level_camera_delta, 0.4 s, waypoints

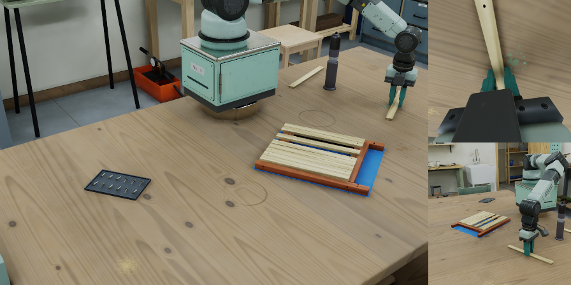R 629 762 1597, 0 100 0, -89 0 45, 21. Camera 778, 0 50 87, 100 0 0

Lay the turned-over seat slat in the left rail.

R499494499500499500480
